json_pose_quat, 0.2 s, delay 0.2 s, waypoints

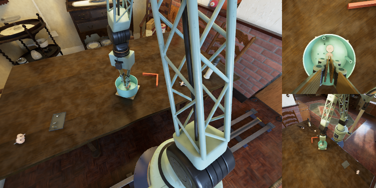R 594 52 87, 1 0 -100, -71 -70 0, 3. Base. Camera 49 180 670, 56 -25 -79, -41 -91 0
{"arm": {"position": [0.594, 0.052, 0.087], "rotation": [0.001, -0.923, 0.386, -0.002], "gripper": 0.003}, "base": [0.000, 0.000, 0.000]}

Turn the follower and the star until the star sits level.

{"arm": {"position": [0.588, 0.057, 0.085], "rotation": [-0.024, -0.921, 0.385, -0.063], "gripper": 0.000}, "base": [0.000, 0.001, 0.000]}
